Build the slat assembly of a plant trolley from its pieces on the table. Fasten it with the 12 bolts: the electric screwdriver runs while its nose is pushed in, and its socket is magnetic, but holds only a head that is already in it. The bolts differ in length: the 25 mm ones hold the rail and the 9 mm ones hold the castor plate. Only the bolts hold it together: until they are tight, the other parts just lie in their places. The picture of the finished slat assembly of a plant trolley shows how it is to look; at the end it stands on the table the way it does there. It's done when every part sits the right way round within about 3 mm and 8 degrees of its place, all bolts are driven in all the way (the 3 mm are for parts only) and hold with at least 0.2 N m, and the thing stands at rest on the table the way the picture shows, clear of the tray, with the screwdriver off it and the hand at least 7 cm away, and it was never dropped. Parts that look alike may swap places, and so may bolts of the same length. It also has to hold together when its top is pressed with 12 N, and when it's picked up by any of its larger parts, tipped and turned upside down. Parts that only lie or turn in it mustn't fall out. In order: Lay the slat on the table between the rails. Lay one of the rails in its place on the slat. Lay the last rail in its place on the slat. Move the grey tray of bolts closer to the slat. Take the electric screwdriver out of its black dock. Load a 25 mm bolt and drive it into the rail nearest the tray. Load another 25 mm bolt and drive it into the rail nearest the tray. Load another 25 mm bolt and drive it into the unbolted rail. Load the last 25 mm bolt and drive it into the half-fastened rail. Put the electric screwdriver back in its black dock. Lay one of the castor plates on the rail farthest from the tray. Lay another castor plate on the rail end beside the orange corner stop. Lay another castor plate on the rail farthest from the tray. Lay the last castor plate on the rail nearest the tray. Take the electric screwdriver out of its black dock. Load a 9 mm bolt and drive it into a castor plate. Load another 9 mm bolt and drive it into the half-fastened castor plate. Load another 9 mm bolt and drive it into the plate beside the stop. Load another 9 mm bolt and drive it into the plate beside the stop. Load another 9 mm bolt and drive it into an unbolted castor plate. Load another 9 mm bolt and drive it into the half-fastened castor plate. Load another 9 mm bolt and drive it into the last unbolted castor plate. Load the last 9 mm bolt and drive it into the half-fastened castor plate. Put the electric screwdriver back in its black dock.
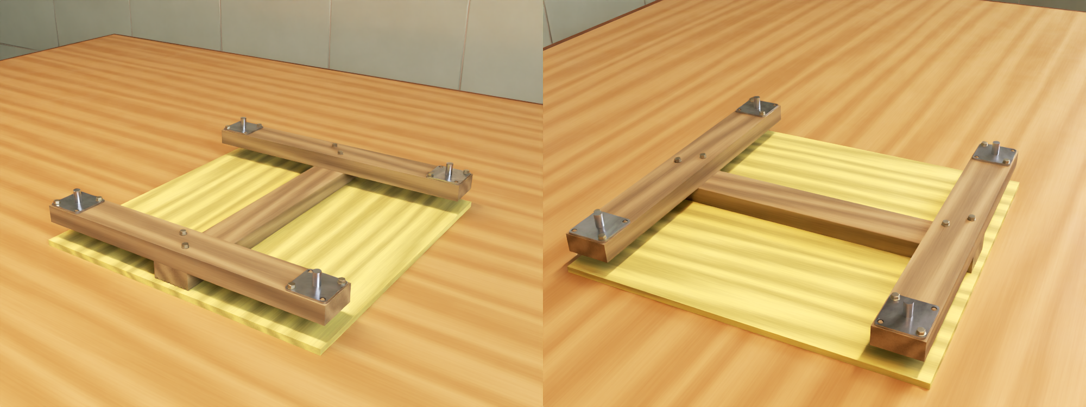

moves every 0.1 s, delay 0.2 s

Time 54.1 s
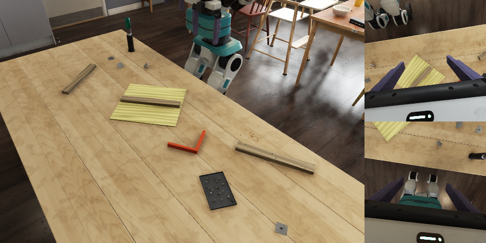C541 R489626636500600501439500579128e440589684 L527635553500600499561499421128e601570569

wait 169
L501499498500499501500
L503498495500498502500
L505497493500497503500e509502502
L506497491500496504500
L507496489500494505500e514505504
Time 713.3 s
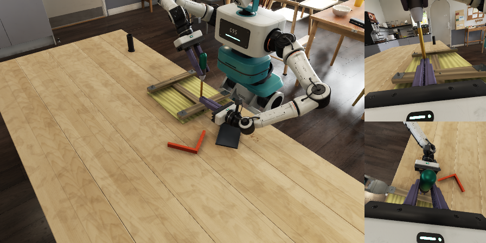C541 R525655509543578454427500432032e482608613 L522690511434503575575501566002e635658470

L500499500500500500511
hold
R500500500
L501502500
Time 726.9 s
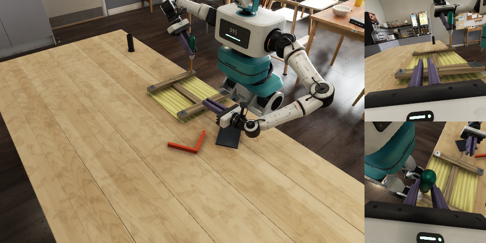C541 R516670586550578461440499420032e485630685 L527690506434503575575501566013e638657470

R501498500501497501500
R500498500e499494498
R500496500
R500494500
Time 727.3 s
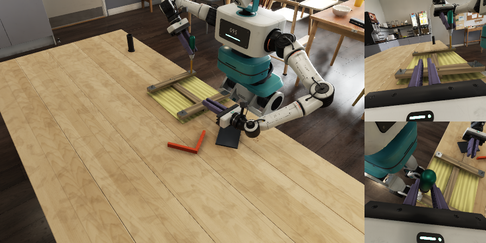C541 R516669585552578465443500417032e484629683 L527690506434503575575500566013e638657470

R499494500
R499497500
hold
hold
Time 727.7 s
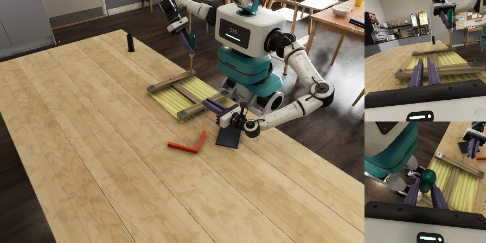C541 R516667585551578465443500417032e484628683 L527690506434503575575500566013e638656470

hold
hold
hold
hold
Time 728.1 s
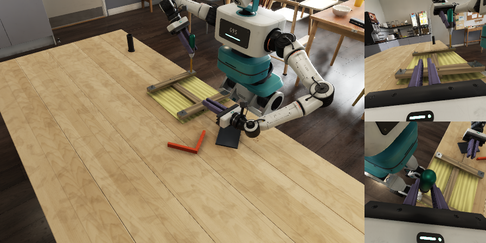C541 R516667585551578465444500417032e484628683 L527690506434503575575500566013e638656470

hold
hold
hold
hold
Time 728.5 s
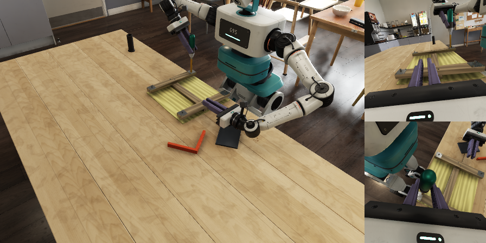C541 R516667585551578465444500417032e484628683 L527690506434503575575500566013e638656470

hold
hold
hold
hold
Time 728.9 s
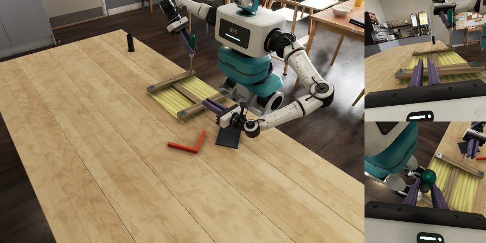C541 R516667585551578465444500417032e484628683 L527690506434503575575500566013e638656470

hold
hold
hold
hold
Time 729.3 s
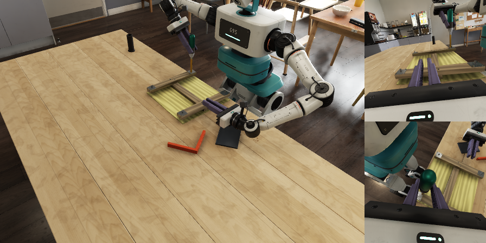C541 R516667585551578465444500417032e484628683 L527690506434503575575500566013e638656470

hold
hold
hold
hold
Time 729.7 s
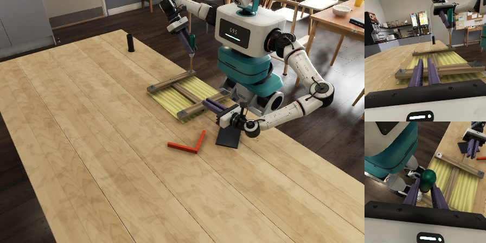C541 R516667585551578465444500417032e484628683 L527690506434503575575500566013e638656470

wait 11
R499498501
R497496503499498501500
R491493506497494505500
R483492510496490509500
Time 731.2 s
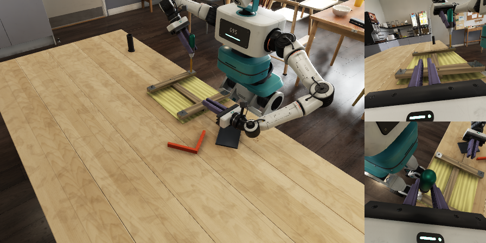C541 R515666586551578465445499417032e484628683 L527690506434503575575500566013e638656470

R473491514495484513500
R464490518493478518500
R459490521493474520500
R456491523494472521500
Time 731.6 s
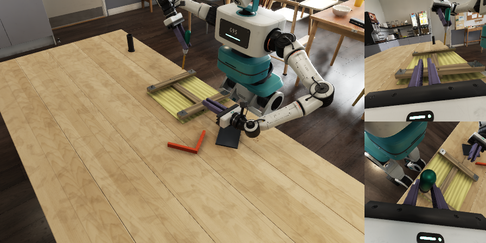C541 R504663592543585469468482407032e485627684 L527690506434503575575500566013e638656470

R455493523495471520500
R456494524496471520500
R457494526498470520500e502496502
R458494527499469519500
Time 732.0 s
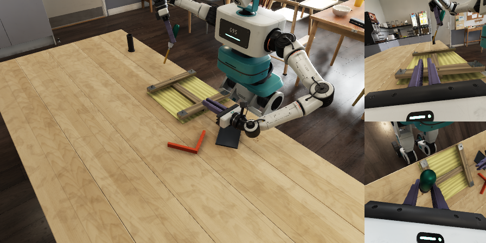C541 R485659603527593477517472406032e485627684 L527690506434503575575500566013e638656470

R459493527501468518500
R459492529502468517500
R460491530504468516500
R462491530505468516500e504497504
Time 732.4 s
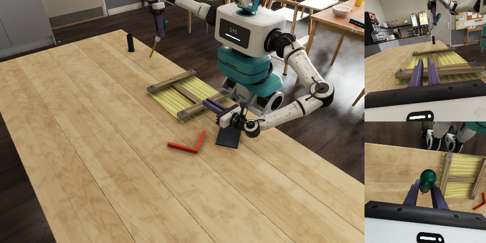C541 R469657613512598485560481423032e485626685 L527690506434503575575500566013e638656470

R463491531507468516500e507493507
R463492534508468515500e509493509
R464492536510468513500e509495510
R466491537511468513500
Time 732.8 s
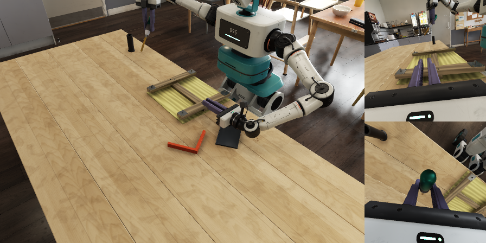C541 R450653629492600495594506466032e488624688 L527690506434503575575501566013e638657470

R468491538513468512500e508501510
R470492540515469511500
R470492540516469510500
R470492540517469509500
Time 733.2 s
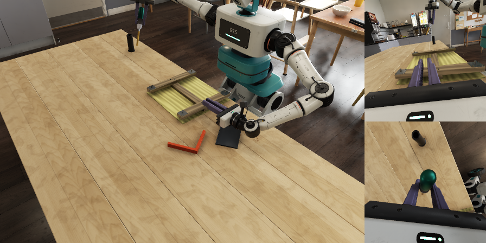C541 R436650646475597506596524517032e492625692 L527690506434503575575501566013e638656470

R470491540518470509500
R470491540520471509500
R471492540521472508500
R473492539521473506500
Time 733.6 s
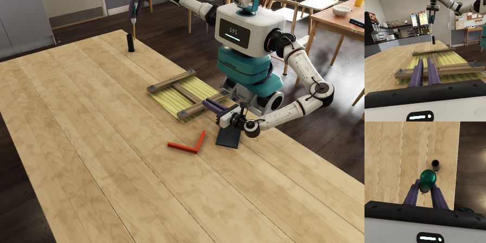C541 R423647664458590515573524564032e494631696 L527690506434503575575500566013e638656470

R476493535520477505500
R480496528517482504500
R486500520513487503500
R493502512507493502500
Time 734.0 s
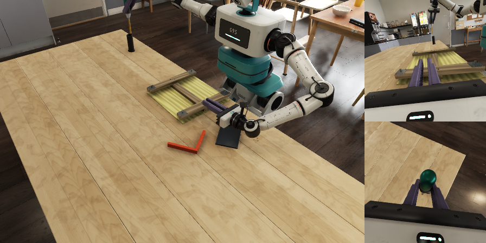C541 R412645679446581522545505589032e497636699 L527690506434503575575500566013e638656470

R497502505503497502500
hold
R500499500
hold
